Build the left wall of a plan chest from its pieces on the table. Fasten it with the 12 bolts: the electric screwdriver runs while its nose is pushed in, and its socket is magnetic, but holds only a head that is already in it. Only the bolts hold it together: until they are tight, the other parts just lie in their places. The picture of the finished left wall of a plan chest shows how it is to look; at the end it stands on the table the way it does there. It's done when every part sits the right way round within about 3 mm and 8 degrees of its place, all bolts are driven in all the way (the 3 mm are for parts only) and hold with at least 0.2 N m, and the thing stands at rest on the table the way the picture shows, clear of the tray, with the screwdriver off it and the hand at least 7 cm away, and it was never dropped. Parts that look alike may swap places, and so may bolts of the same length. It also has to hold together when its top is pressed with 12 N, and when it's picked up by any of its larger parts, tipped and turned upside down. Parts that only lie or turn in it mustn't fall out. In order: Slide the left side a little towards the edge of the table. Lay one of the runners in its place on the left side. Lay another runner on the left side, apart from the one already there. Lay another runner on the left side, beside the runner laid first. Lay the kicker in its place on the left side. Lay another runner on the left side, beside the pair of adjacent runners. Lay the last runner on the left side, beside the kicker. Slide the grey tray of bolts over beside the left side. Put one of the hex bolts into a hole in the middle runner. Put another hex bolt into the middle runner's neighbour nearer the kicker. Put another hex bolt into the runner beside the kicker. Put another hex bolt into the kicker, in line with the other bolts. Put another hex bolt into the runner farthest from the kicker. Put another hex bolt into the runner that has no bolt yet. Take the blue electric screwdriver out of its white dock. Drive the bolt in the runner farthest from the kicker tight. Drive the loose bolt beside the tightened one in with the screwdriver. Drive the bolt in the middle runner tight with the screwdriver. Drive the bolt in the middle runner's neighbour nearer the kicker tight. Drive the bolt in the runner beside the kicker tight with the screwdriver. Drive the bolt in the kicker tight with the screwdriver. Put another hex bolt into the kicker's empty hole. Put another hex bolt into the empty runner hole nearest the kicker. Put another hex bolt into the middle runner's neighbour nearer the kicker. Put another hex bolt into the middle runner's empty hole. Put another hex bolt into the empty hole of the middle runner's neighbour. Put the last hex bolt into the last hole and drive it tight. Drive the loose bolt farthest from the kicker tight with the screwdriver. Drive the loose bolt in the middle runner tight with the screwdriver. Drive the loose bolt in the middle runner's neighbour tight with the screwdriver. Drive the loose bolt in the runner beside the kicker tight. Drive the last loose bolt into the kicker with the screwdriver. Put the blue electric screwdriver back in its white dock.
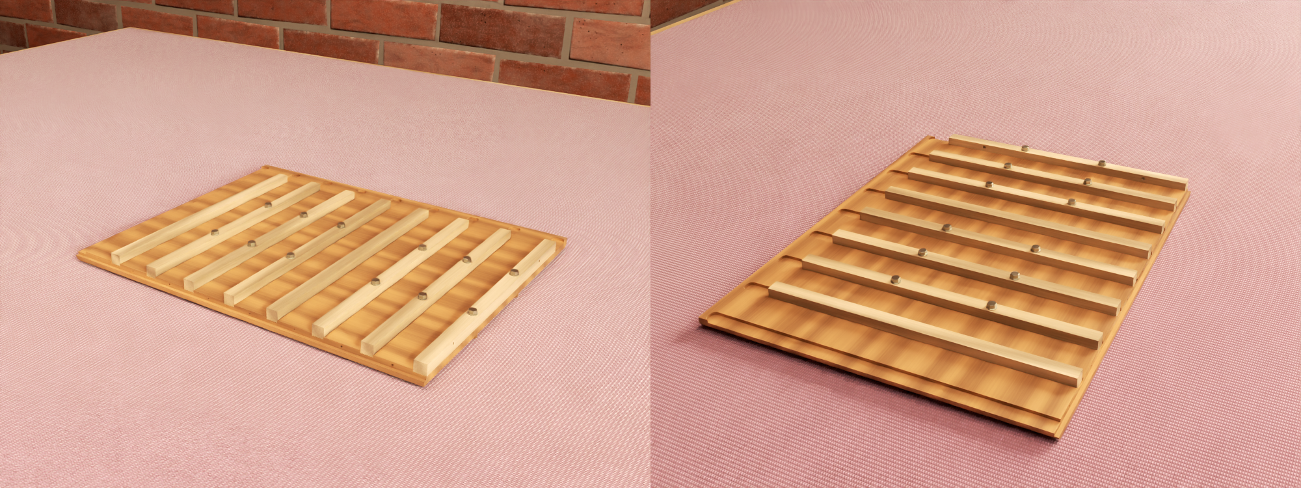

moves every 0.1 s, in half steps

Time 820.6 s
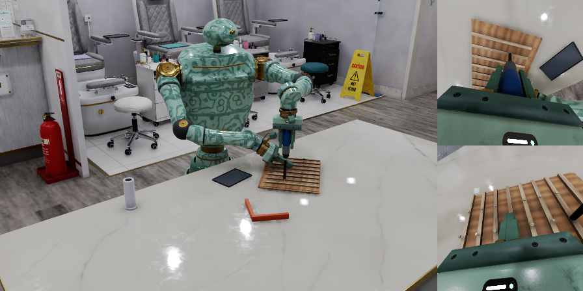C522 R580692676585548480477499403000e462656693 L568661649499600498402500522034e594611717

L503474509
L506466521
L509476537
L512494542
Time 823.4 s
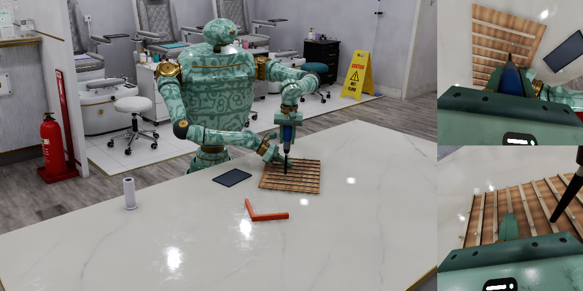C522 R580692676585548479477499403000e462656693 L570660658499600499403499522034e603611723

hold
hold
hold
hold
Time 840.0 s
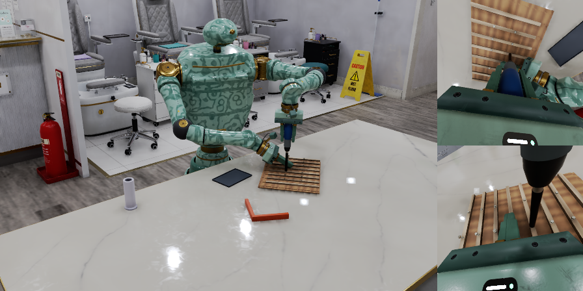C522 R580692676585548479477499403000e462656693 L572661667499600499403500522034e610608729

hold
hold
hold
hold
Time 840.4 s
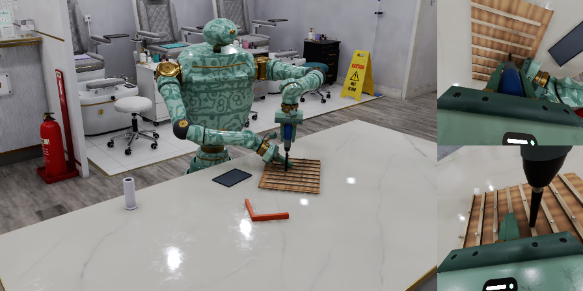C522 R580692676585548479477499403000e462656693 L572661667499600499403500522034e610608729

hold
hold
hold
hold
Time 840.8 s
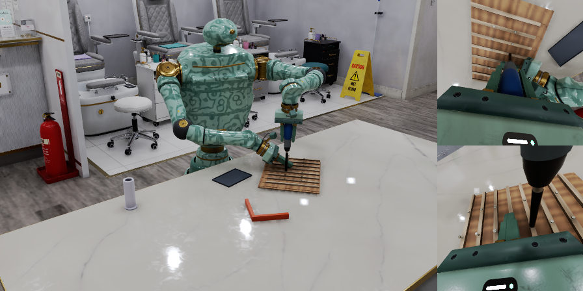C522 R580692676585548479477499403000e462656693 L572661667499600499403500522034e610608729

hold
hold
hold
hold
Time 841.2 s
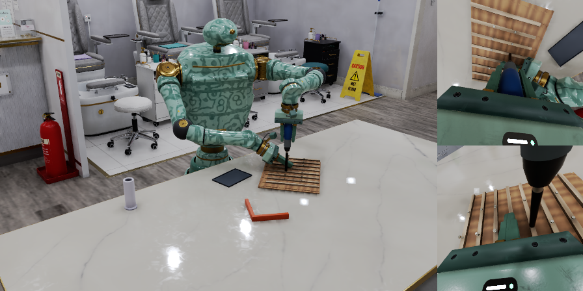C522 R580692676585548479477499403000e462656693 L572661667499600499403500522034e610608729

hold
hold
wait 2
L500510500
L500496500
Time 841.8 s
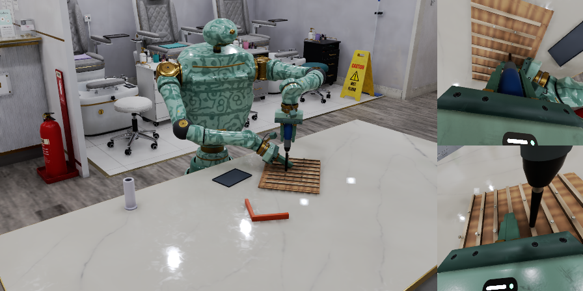C522 R580692676585548479477499403000e462656693 L572661667499600499403500522034e610608730

L504480499
L516472497
L534472492
L556488488
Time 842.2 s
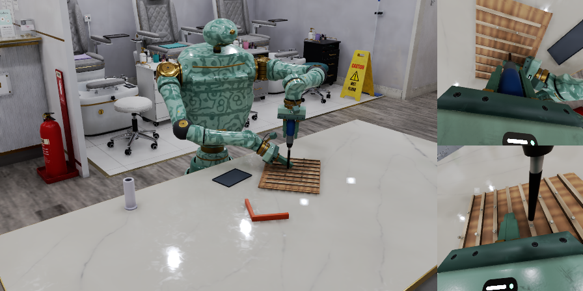C522 R580692676585548479477499403000e462656693 L576656667498600499403499522034e611605731

L563500501
L555502526
L539500550
L526498565
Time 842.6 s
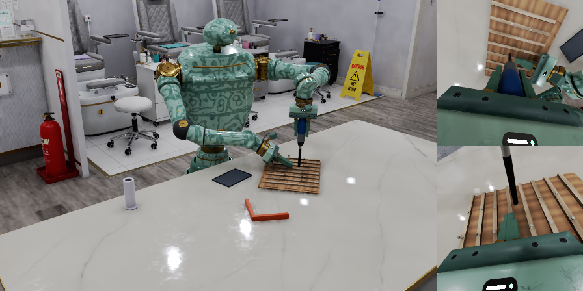C522 R580692676585548479477499403000e462656693 L587656671498600498403499522034e618606738

L506498567
L477500560
L456500545
L448500526
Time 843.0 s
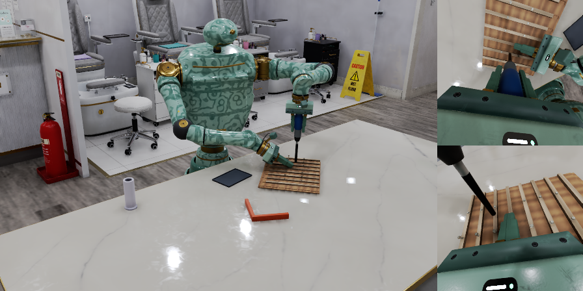C522 R580692676585548479477499403000e462656693 L584656684499600498403499522034e623605746

L455504511
L470510503
L487508502
L496504501
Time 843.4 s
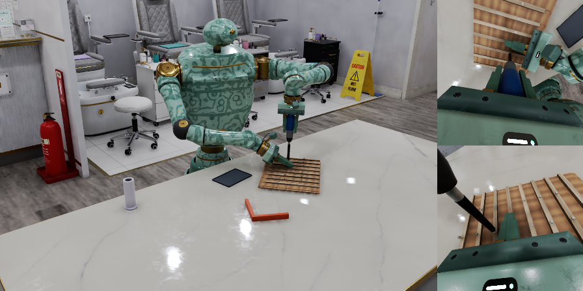C522 R580692676585548480477499403000e462656693 L577658686499600499403499522034e622605744

hold
hold
hold
hold
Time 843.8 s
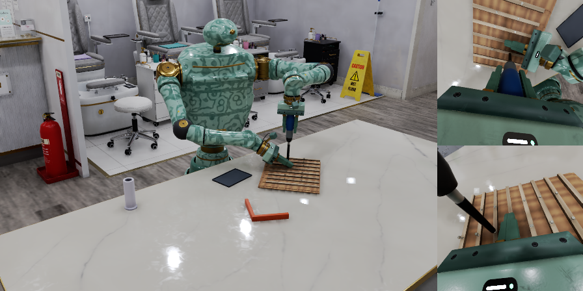C522 R580692676585548479477499403000e462656693 L577658686499600499403499522034e622605744

hold
hold
hold
hold
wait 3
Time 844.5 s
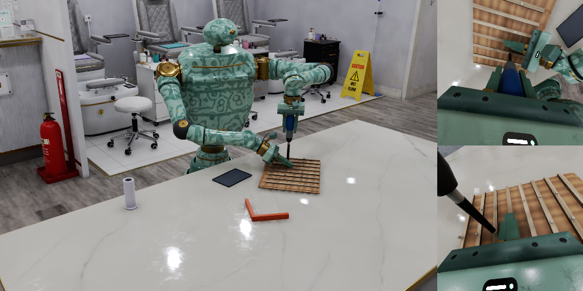C522 R580692676585548479477499403000e462656693 L577658686499600499403499522034e622605743

L500498500
hold
hold
L501498498
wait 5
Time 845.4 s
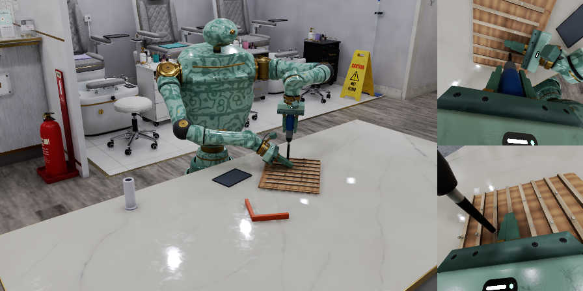C522 R580692676585548479477499403000e462656693 L577658686499600499403499522034e622605743

hold
hold
hold
L500498500
L500494500
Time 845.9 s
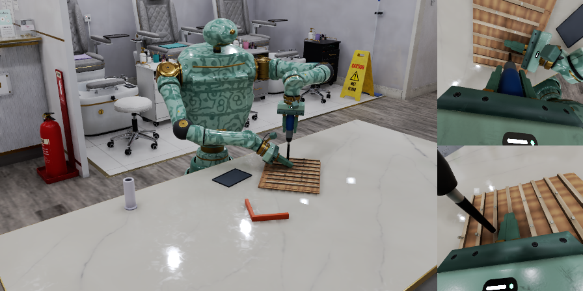C522 R580692676585548479477499403000e462656693 L576658686499600499403499522034e622605743

hold
L501494498
hold
hold
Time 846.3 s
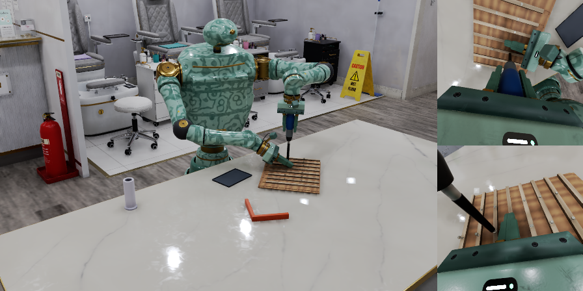C522 R580692676585548479477499403000e462656693 L576657686499600499403499522034e622604743

hold
hold
hold
hold
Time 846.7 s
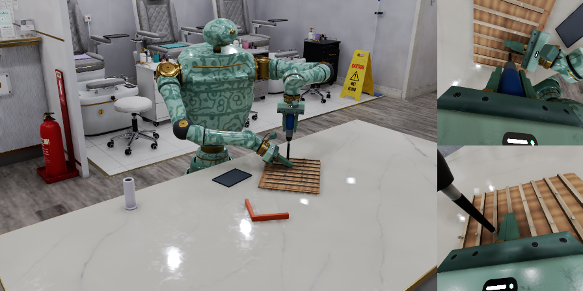C522 R580692676585548479477499403000e462656693 L576657686499600499403499522034e622604743

hold
hold
hold
hold
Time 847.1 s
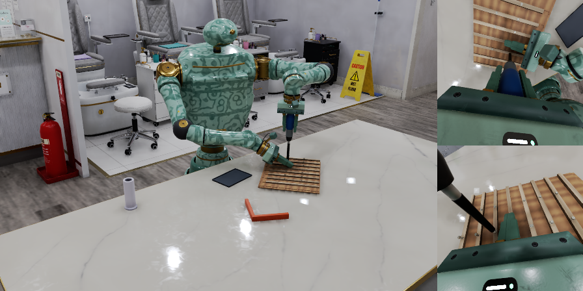C522 R580692676585548479477499403000e462656693 L576657686499600499403499522034e622604743

hold
hold
L501504498
L501508498
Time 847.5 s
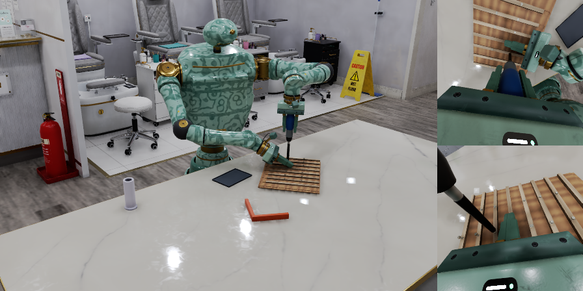C522 R580692676585548479477499403000e462656693 L576657685499600499403499522034e622605743

L501510498
L500512500
L500512500
L501516498
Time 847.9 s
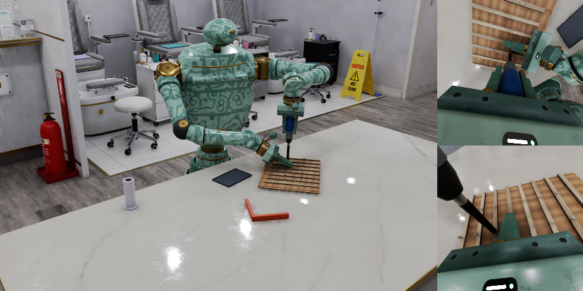C522 R580692676585548479477499403000e462656693 L576659686499600499403499522034e622606743

L501514498
L501510498498502499500
L501512498
hold
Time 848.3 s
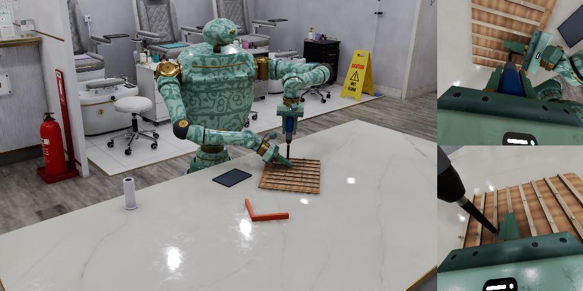C522 R580692676585548479477499403000e462656693 L576660686499600499403500523034e621606743

L503514499
hold
hold
hold
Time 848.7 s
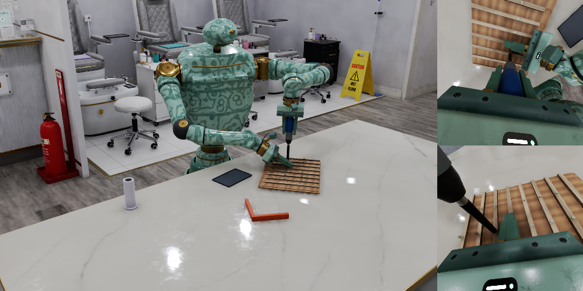C522 R580692676585548479477499403000e462656693 L576660686499600499403499523034e622606743

L501514496
hold
hold
L503514499
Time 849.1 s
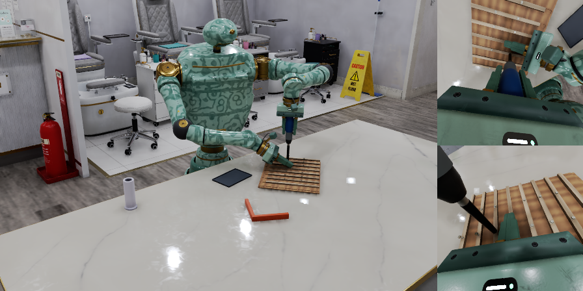C522 R580692676585548479477499403000e462656693 L576660685499600499403500523034e621606743

hold
hold
Le501494503
hold
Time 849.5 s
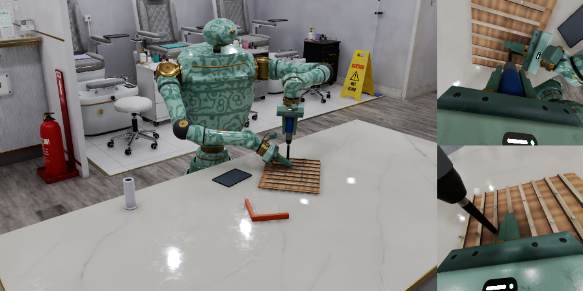C522 R580692676585548479477499403000e462656693 L576660686499600499403499523034e621605743

hold
L501514496
hold
L503514499
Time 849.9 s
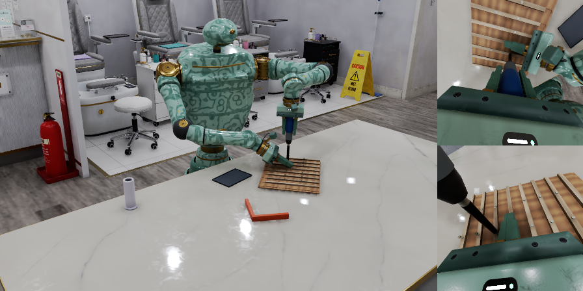C522 R580692676585548479477499403000e462656693 L576660685499600499403500523034e621605743

L503514499
hold
hold
hold
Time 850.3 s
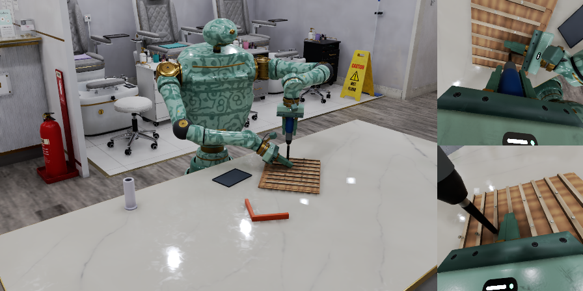C522 R580692676585548479477499403000e462656693 L576660686499600499403499523034e621605743

L501514496
hold
L503514499
L503514499
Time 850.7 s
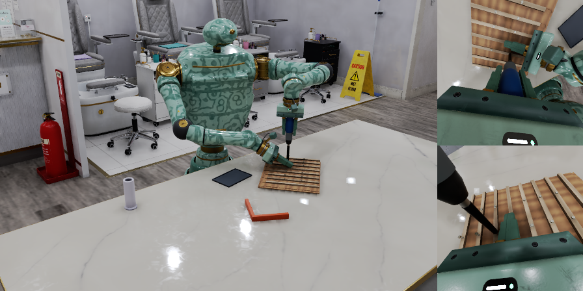C522 R580692676585548479477499403000e462656693 L576661686499600499403499523034e621605743

hold
hold
hold
L501516496
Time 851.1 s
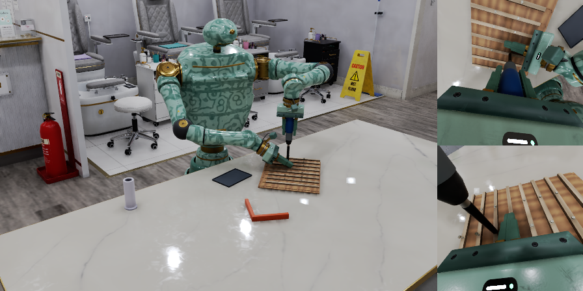C522 R580692676585548479477499403000e462656693 L576661686499600499403499523034e621605743

hold
hold
L503514499
hold
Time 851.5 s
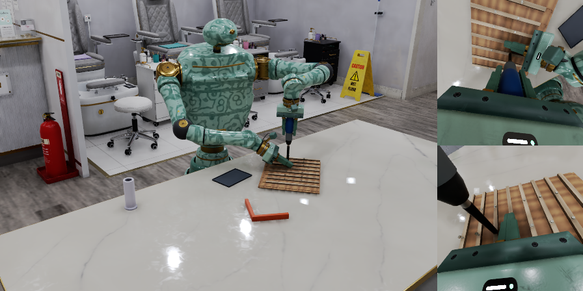C522 R580692676585548479477499403000e462656693 L576661686499600499403500523034e621605743

hold
L501516496
hold
hold
